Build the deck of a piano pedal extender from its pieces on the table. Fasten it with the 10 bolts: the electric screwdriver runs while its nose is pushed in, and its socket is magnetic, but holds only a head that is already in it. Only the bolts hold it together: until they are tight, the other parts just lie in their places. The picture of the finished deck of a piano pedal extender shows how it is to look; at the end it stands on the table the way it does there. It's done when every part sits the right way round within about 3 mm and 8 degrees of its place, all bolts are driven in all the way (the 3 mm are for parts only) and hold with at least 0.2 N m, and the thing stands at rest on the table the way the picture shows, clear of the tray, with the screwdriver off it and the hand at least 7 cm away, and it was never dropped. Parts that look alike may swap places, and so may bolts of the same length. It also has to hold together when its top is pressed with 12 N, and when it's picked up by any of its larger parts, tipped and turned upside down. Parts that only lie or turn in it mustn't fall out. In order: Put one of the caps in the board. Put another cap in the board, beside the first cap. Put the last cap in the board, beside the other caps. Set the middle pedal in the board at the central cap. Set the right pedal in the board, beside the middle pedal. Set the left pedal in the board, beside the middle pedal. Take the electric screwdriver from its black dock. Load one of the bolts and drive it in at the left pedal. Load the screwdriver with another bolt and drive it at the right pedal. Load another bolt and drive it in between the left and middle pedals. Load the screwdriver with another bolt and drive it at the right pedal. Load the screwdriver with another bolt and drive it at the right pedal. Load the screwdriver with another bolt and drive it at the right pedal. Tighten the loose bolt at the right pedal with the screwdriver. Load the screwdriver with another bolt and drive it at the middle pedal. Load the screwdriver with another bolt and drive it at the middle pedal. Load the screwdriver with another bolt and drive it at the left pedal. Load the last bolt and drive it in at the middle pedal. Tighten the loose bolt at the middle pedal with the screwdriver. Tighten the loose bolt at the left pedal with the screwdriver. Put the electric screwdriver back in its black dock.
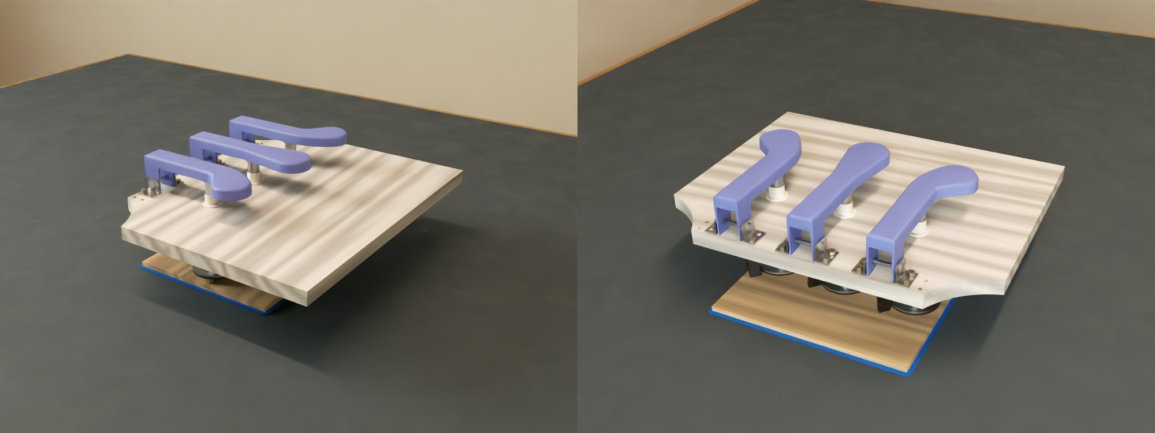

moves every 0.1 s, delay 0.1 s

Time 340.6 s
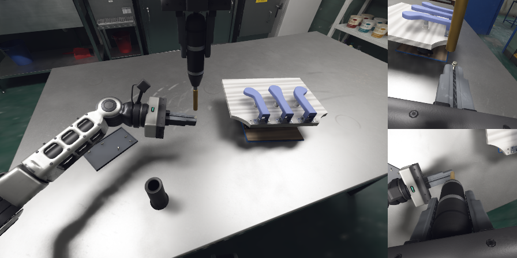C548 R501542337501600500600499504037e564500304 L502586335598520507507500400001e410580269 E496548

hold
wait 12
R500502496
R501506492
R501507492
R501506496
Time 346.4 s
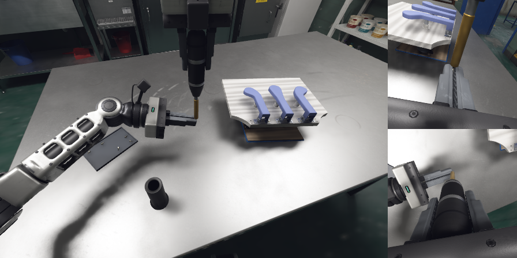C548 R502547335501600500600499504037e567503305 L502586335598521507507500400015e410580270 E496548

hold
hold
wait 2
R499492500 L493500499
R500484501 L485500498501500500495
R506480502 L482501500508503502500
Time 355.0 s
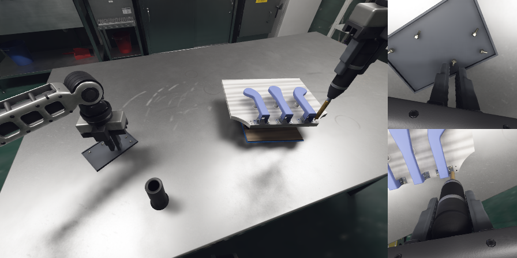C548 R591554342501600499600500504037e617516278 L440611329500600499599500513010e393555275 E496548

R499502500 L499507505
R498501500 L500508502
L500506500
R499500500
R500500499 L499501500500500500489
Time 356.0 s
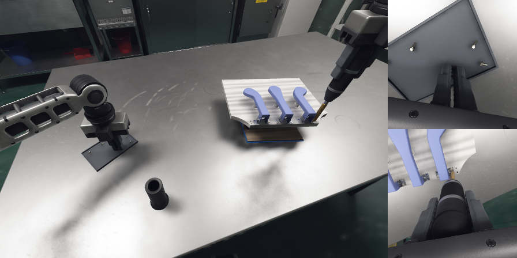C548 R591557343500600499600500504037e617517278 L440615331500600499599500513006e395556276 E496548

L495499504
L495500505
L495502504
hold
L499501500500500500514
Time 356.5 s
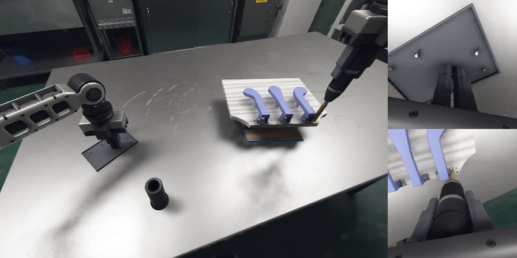C548 R591557343501600499600500504037e617517278 L438615333500600499599500513006e395556276 E496548

L500501500500500500506
hold
hold
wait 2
L500500498
L500500495
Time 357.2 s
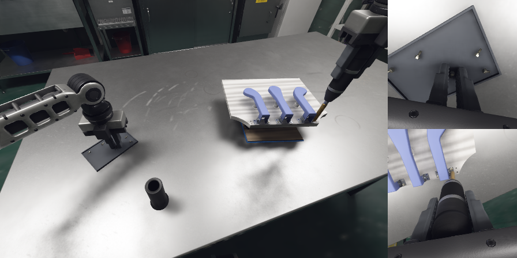C548 R591557343500600499600500504037e617517278 L438615333500600499599500513012e395556276 E496548

L500500492
L501499491
L501499493
hold
L500500499
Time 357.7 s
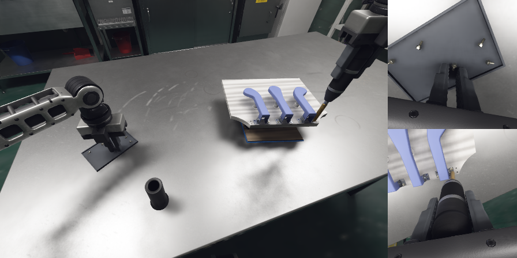C548 R591557343500600499600500504037e617517278 L438615330500600499599500513012e393556274 E496548

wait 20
R500500500
R500503500 L500501500500499500500
R500505500 L500501500500498500500
R500505501 L501501500500498500500
R500504501 L501500501500498500500
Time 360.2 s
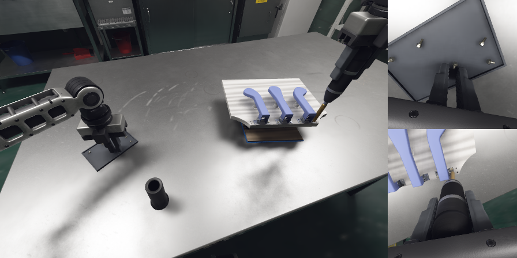C548 R591558343501600499600499504037e617517278 L438615330500600499599500515012e394556274 E496548

R499504500 L501501501500498500500
L501501500500498500500
R500504500
R501505500 L500501500
hold
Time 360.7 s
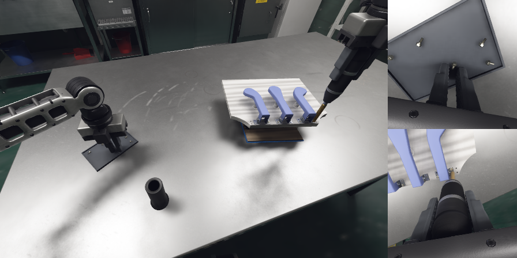C548 R591558343501600499600499504037e617518278 L439615330500600499598500517012e394557274 E496548

R501504501
hold
R500505501
hold
hold
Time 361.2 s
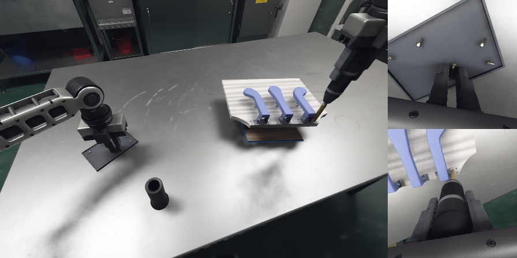C548 R591558343501600499600499504037e617518278 L439615330500600499598500517012e394557274 E496548

hold
hold
hold
R500505501
hold
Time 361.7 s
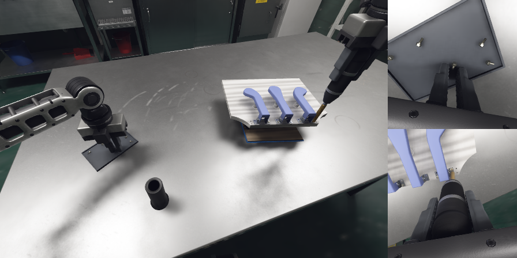C548 R591558343501600499600499504037e617518278 L439615330500600499598500517012e394557274 E496548

hold
hold
hold
hold
hold
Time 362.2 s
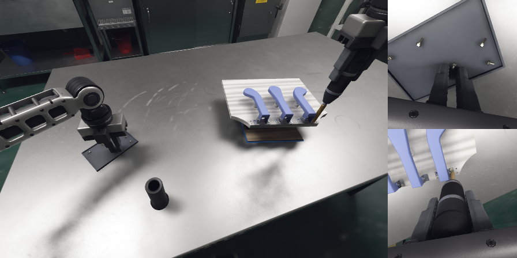C548 R591559343501600499600499504037e617518278 L439615330500600499598500517012e394557274 E496548

hold
hold
hold
hold
hold
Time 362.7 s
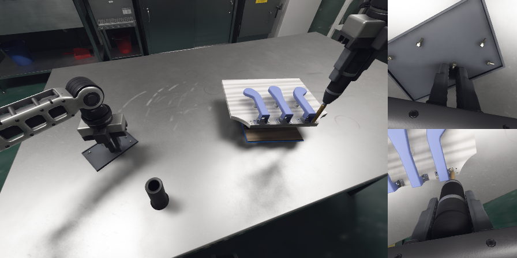C548 R591559343501600499600499505037e617518278 L439615330500600499598500517012e394557274 E496548

hold
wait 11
L500501500499500500488
hold
L500501500500500500500
R500504500
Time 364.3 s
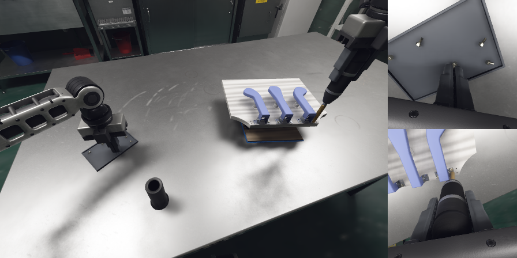C548 R591559343501600499600499504037e617518278 L439615330500600498599500517001e394557274 E496548

hold
hold
hold
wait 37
L500500501
R502501498502500502500 L501494501500499500500
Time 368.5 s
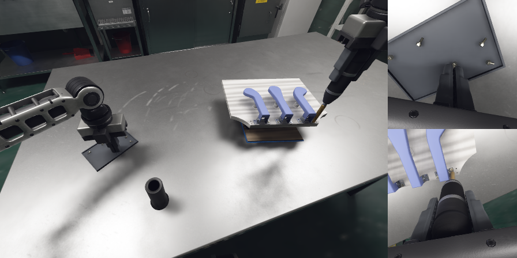C548 R591559343501600499600499504037e617518278 L439615330500600499598500517001e394557274 E496548

R504498494505500503500 L502487501500497499500
R508499488510500506500 L505486500499491497500
R511501483514500509500 L509490500498483495500
R512503481516500511500 L513494501497474493500
R512504481516500510500 L515496502497469492500
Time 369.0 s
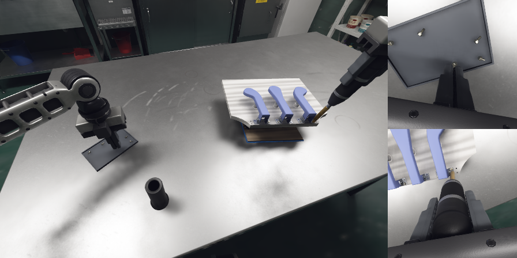C548 R595558337490598515599509505037e624521266 L441610330506600497593495535001e393556274 E496548

R510504483513500509500 L517496502496466491500
R508503487511500507500 L518496501495466490500e500504499
R504494491 L518495501494466491500
R501483496500500500500 L516495500493466491500
R497473503494500497500 L517495500491467490500
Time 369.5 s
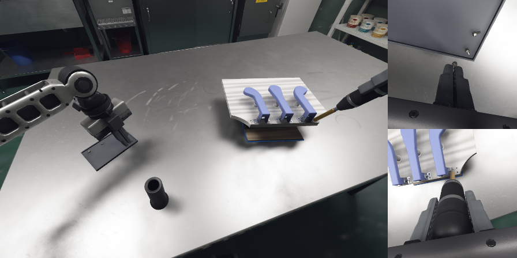C548 R599558330479592533598519507037e630529245 L450607330524597498554489584001e394558274 E496548

R494468508490500494500 L517495500490467490500
R489465512488500492500e486475545 L517495501489467490500
R483466511488500492500 L517495501488468490500
R473475508491500493500 L516495501487469490500
R464487505494500496500 L516495501485469490500
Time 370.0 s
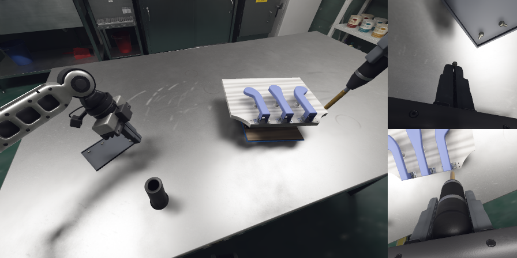C548 R593541334490598515599509505037e625519264 L460604331542591499495503600001e395562272 E496548

R455496503496500498500 L517495502484469490500
R449499502498500499500 L518495502483470490500
R446500502498500499500e481487524 L518494502482471490500
R445501503498500499500 L517494501481471490500
R445501503498500499500 L516494501480472490500
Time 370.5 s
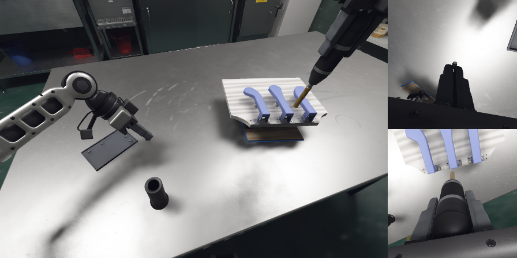C548 R568540336495600508600505504037e615512278 L469601332558581500448537577001e397566272 E496548

R445501502498500499500 L516494501479473489500e502505499
R446500501498500499500 L516494502478474489500
R447500500498500499500e466487524 L516494502477475489500
R447500500498500499500 L517493501476476489500
R447500500498500499500 L517493500475477489500
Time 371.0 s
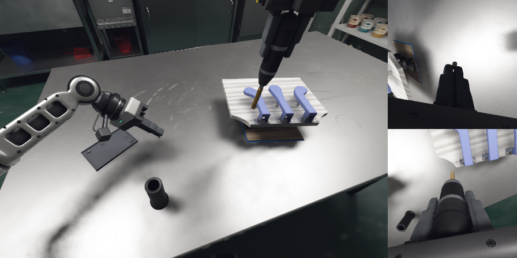C548 R539541337498600504600502504037e599506292 L478598333573569502433570524001e399569271 E496548

R447501500498499499500 L516493500474478489500
R449500501499499499500 L515493500474478489500
R451500501499500499500e456493513 L516493500473480489500
R454500501498500499500 L516493501472481489500
R463500501 L515493502471482489500
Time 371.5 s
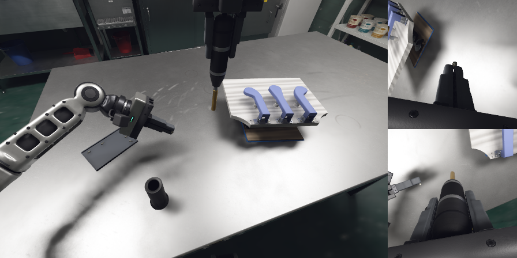C548 R511542337500600501600500504037e576502302 L486594333584554503451579462001e402573270 E496548

R473499501 L515492502471483489500
R487499500500500500500 L516492501470484489500
R496499500 L516493501470485489500
L516493501469487489500
L515492502469488488500
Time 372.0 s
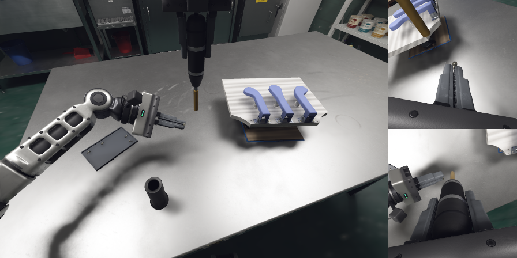C548 R502542338501600500600499504037e564502305 L495590334593537504484550415001e406577270 E496548

L515493501470489488500e506504500
L514493501471489489500
L511494501477492492500
L507496500485495495500
L504498500492497497500
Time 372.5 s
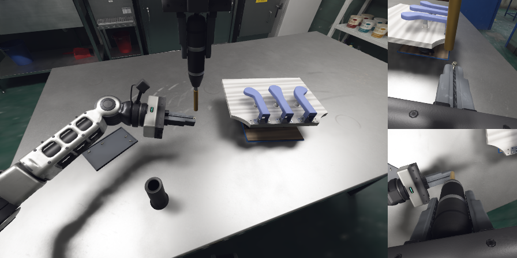C548 R502542338501600500600499504037e564502305 L501587335597522506506504400001e409579270 E496548

hold
hold
hold
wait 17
R500499499
R500502496
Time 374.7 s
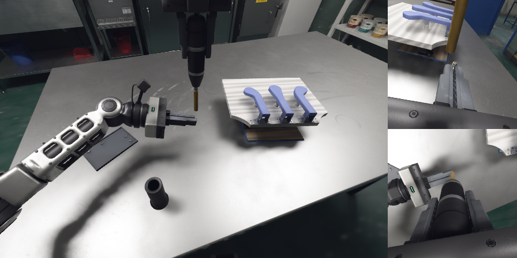C548 R502542338501600500600499504037e564502305 L502586335598521507507500400001e410580270 E496548

R501505492
R501506493
R501505497
R500504500 L500499500
R500503500
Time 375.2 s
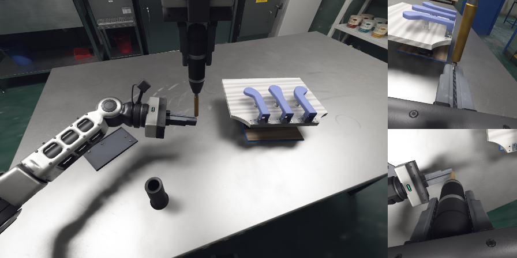C548 R502545335501600500600499505037e566503305 L502586335598521507507500400001e410580270 E496548

R500504500
R500507499
R501508499
R501508499e502500500
R500507500
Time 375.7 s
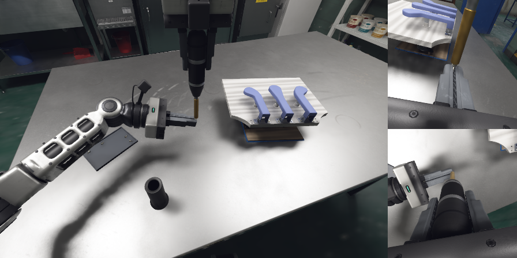C548 R502547335500600500600500504037e567504305 L502587334597522507507499400001e410580270 E496548

hold
hold
hold
R500500499
R500497499
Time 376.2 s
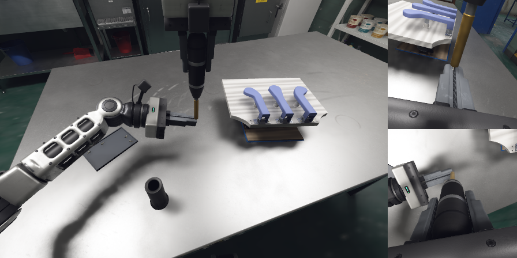C548 R502548335500600500600500505037e567504305 L502587335597522507507500400002e410580270 E496548

R499497499
hold
hold
hold
hold
R500500500
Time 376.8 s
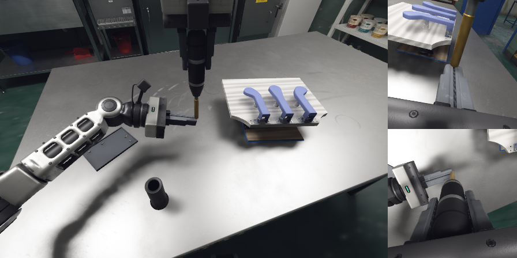C548 R502547335501600500600499504037e566503305 L502586335598521507507500400001e410580270 E496548

hold
hold
hold
hold
L500500499
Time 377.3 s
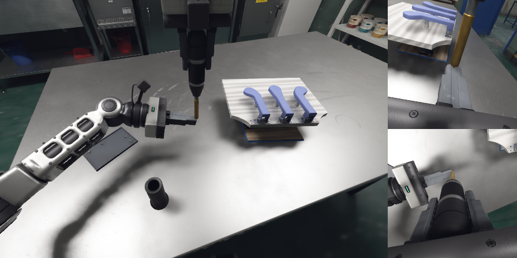C548 R502547335501600500600499504037e566503305 L502586335598521507508500400000e410580270 E496548

hold
hold
L501500500
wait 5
L501500500500500500516
hold
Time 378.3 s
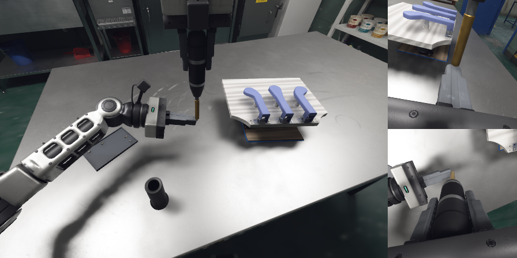C548 R502547335502600499600498504037e566503305 L502587335598521507508500400000e410580270 E496548

hold
hold
hold
L499500499
R500495500 L496500499
R500487500 L488500499
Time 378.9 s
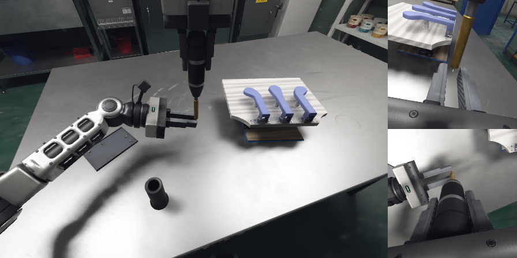C548 R502548335500600500600500504037e567503305 L502587335598521507507500400016e410580270 E496548

R504481500 L482502503503501503495
R512480501 L478505509509503508500
R524485503 L478508516516506513500
R535492503 L479511520521509518500
R544498504e535502491 L480513522524511521500
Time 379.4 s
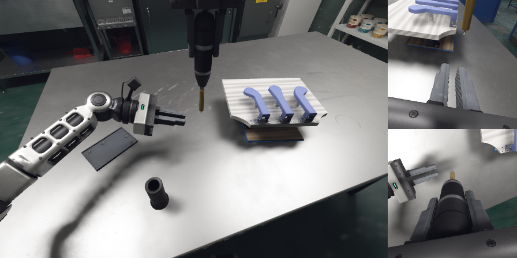C548 R507540336500600500600500504037e570501303 L493589338595530506503513401011e407576271 E496548

R551499505 L479513522524512522500
R554499506 L477514519523514522500
R553499507 L474514516522516522500
R552499508e532505485 L473514513521518523500
R553499507 L473513511520520523500
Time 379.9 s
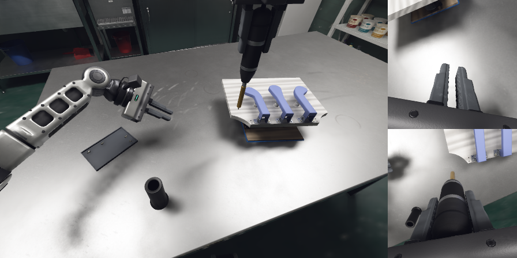C548 R533540339500600500600500504037e589504298 L481596349578562505467547418011e408566280 E496548

R554499507 L473513508518521522500
R553499507 L472514503516523522500
R553499507e522505483 L470513500514524522500
R553499507 L469512498512525521500
R550500506 L469512495510526521500
